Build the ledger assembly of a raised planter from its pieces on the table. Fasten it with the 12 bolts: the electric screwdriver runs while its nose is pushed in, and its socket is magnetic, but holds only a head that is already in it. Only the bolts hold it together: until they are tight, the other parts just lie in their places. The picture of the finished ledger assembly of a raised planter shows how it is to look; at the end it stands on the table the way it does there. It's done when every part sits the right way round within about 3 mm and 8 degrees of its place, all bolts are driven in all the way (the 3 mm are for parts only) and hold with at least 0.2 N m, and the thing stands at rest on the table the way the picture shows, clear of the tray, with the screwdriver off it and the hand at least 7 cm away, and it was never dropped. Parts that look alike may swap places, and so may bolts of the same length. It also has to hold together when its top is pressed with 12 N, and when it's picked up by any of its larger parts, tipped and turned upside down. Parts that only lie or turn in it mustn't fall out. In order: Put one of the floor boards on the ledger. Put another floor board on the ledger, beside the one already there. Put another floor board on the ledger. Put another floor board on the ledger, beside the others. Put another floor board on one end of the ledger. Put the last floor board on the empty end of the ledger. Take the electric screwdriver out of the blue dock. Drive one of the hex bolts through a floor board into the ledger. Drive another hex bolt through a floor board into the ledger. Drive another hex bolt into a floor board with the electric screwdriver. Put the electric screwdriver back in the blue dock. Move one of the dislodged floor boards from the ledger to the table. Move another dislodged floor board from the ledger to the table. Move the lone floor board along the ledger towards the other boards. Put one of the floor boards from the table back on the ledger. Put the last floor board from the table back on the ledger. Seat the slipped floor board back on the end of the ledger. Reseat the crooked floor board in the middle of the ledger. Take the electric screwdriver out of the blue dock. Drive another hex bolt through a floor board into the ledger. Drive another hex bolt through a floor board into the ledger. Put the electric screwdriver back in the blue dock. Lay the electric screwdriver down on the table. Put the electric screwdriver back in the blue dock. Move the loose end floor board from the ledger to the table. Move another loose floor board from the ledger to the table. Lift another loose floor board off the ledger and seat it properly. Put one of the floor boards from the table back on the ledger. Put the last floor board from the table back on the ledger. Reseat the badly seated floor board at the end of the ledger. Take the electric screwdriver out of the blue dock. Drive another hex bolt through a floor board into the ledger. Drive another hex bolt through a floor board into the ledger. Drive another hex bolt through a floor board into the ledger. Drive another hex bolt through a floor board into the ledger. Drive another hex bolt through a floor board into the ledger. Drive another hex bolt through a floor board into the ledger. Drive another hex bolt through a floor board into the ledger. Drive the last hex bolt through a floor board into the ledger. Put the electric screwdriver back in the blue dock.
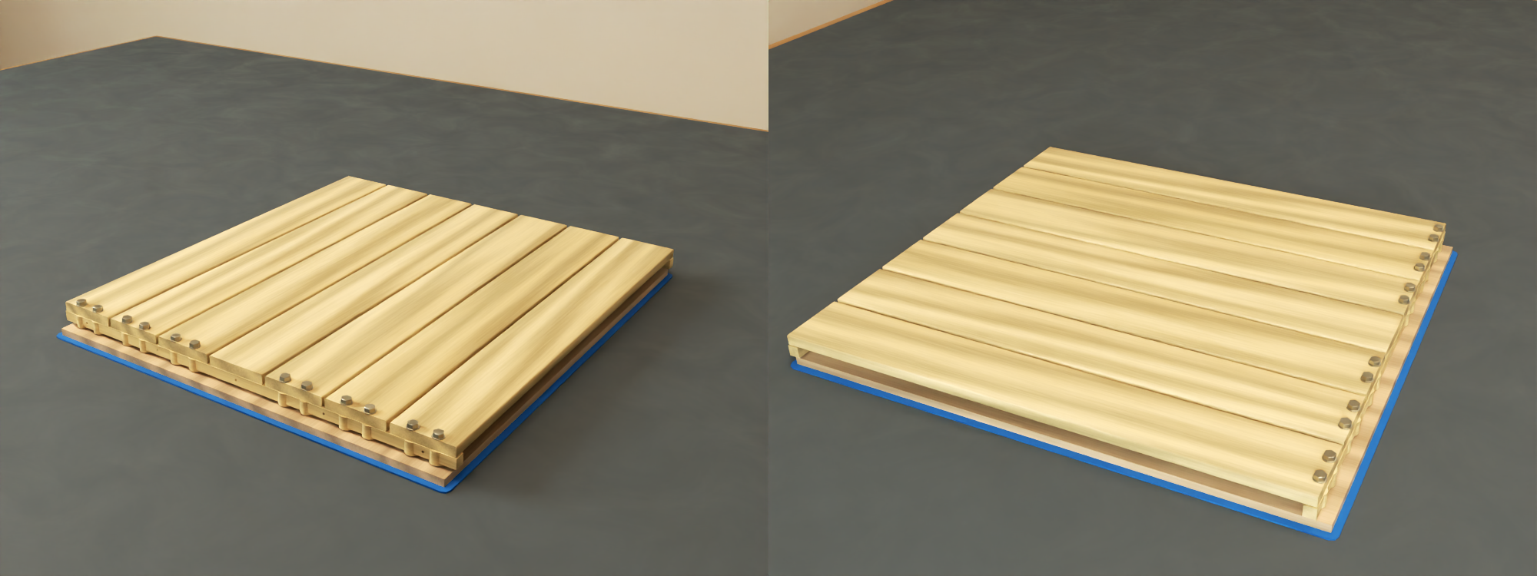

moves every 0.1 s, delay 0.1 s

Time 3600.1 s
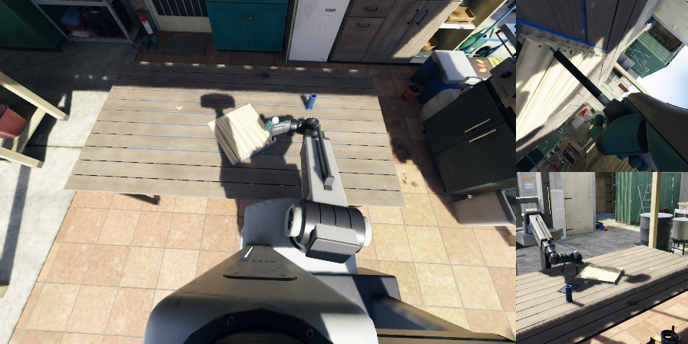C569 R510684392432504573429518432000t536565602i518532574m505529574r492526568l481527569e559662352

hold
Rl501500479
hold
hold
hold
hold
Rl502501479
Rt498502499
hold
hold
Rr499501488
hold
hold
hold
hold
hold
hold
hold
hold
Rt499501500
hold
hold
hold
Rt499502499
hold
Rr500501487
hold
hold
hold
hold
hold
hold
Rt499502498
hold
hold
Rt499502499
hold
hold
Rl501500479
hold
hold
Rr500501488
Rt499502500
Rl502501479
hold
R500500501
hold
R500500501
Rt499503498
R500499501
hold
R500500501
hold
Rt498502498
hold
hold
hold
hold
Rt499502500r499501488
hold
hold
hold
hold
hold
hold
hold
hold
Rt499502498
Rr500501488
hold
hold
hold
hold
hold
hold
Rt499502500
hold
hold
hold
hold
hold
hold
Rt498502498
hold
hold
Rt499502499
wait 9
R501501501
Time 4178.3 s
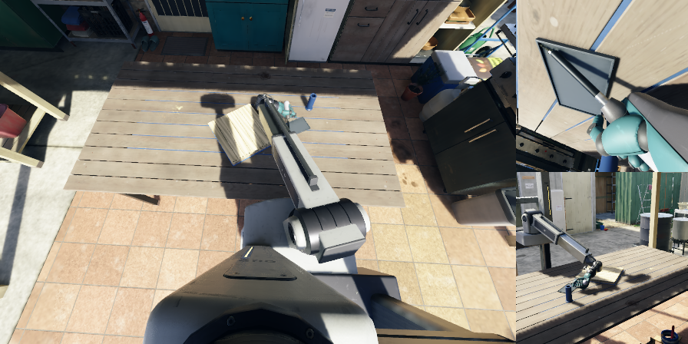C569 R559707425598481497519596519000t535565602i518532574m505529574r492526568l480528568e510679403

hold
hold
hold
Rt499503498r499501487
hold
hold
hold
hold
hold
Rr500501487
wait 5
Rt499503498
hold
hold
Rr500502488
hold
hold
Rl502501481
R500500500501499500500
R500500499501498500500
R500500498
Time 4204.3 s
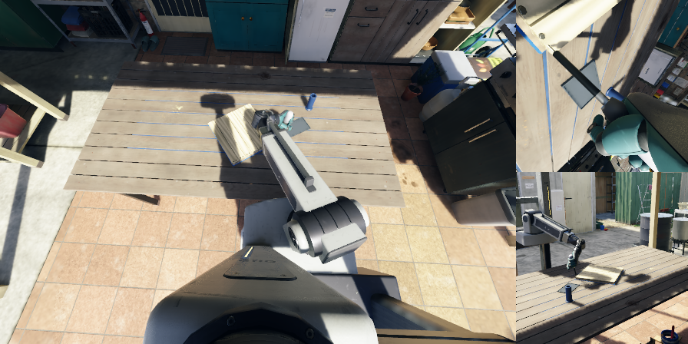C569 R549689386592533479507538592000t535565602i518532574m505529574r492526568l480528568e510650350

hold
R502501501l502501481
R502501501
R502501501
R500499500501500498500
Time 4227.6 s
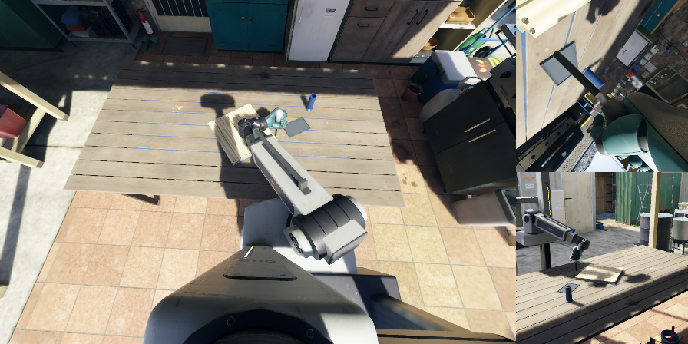C569 R540674381598506483516520597000t535565602i518532574m505529574r492526568l480528568e498653344

R506479509500498501500
R511477516500496501500
R516478525500495500500
R518480532500495500500
R521483536500494500500
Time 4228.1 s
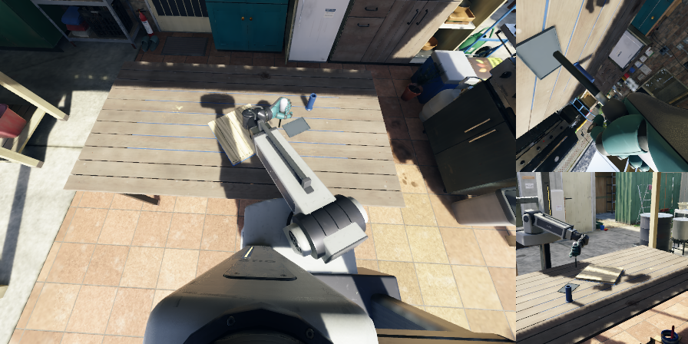C569 R546663392599507488510520597000t535565602i518532574m505529574r492526568l480528568e503643350

R524485537500494500500
R527487538501494501500
R528490539501494501500t499501500
R529492541500493500500
R529494541500493500500
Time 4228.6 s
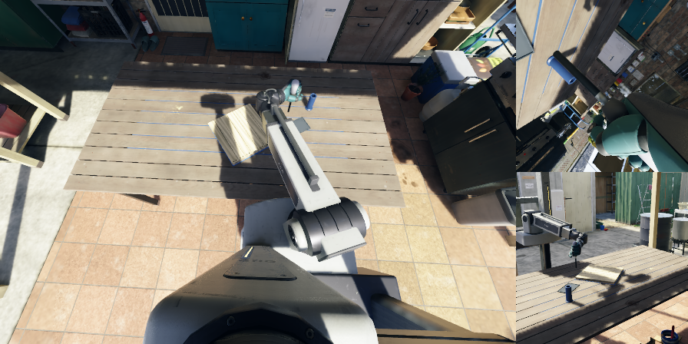C569 R559656413600507498500520598000t535565602i518532574m505529574r492526568l480528568e516638364

R529497540500493500500t499502499
R529498541500493501500
R528500539500494501500r500503486
R528502537501494501500
R527504533501493501500
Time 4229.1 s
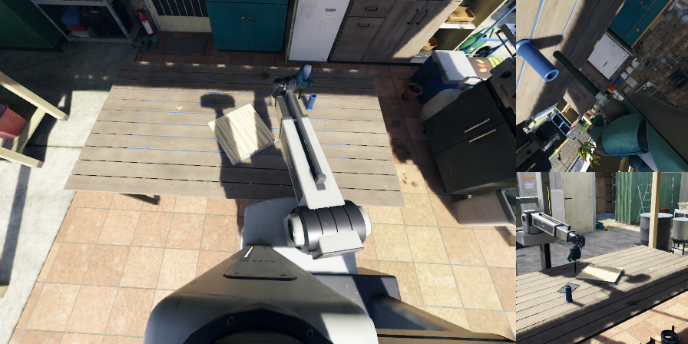C569 R576656436599507509490519598000t535565602i518532574m505529574r492526568l480528568e530638380

R525505528500494500500
R520507522500495500500
R513509515500495501500
R507506508r500502486
R503502503
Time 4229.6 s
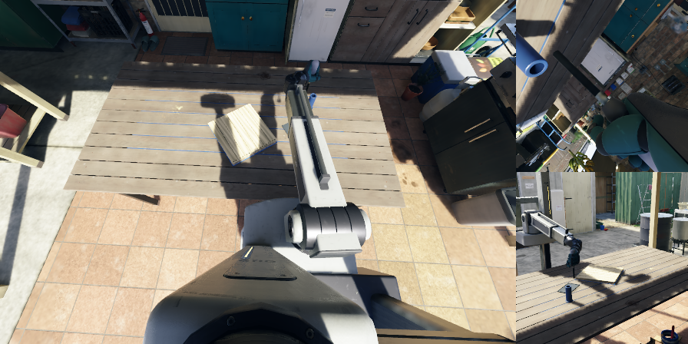C569 R583659445599506516483520597000t535565602i518532574m505529574r492526568l480528568e539641386

Rt499502498
Rr499502486
hold
R501500501
hold
hold
Rt499502500
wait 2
Rt499502499
Rr500502486
R503501501
R510503502
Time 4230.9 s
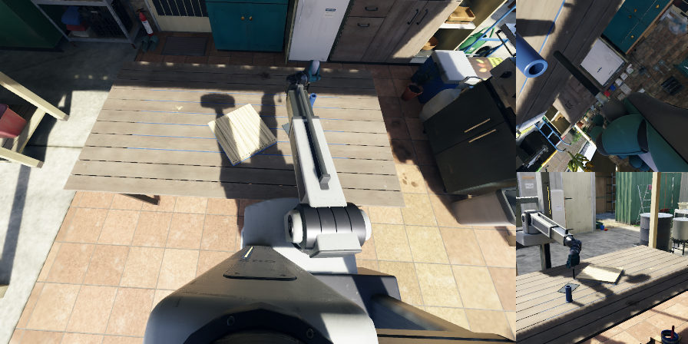C569 R584659445598507516483520597000t536565602i518532574m505529574r492526568l480528568e540642387

R515504503
R517504504r500501486
R516504504
R516505504
R517505504
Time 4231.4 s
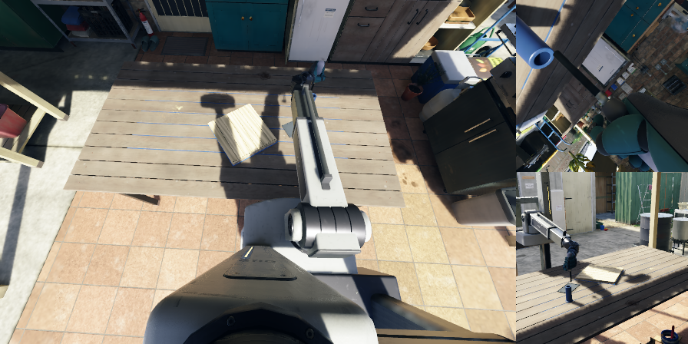C569 R592662447598507516483520597000t536565602i518532574m505529574r492526568l480528567e547644389

R518504505t498502499
R513506505
R506510502
R501511500
R500510500
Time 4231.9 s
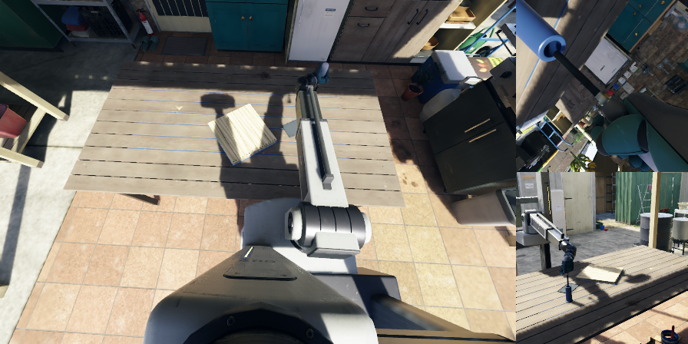C569 R597666449598506516483520597000t535565602i518532574m505529574r492526568l480528567e551648390

R500509500
R500509500
R500507500
Rt499502498
hold
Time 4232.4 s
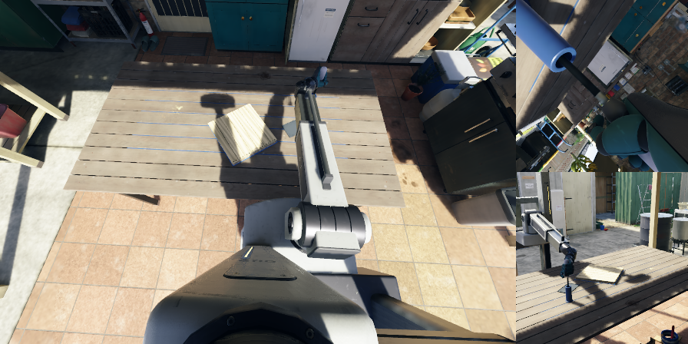C569 R597670449598507516483520597000t535566601i518532574m505529574r492526568l480528567e551651390

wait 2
R501502501
R501510501t499501500
R500517500
R500519500
R500520500
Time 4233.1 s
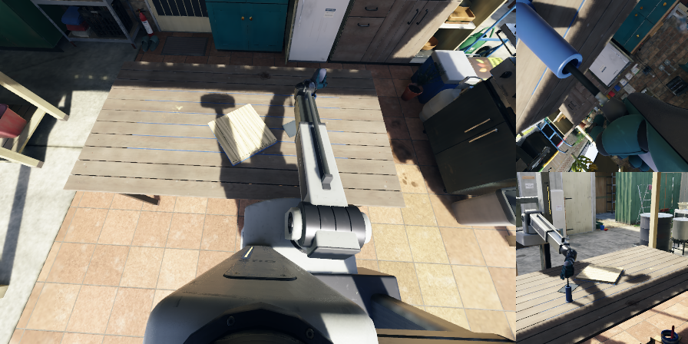C569 R597675449598506516483520597000t535565602i518532574m505529574r492526568l480528567e551656391

R501520500
R501521499
R501521499
R500518499
R500510500
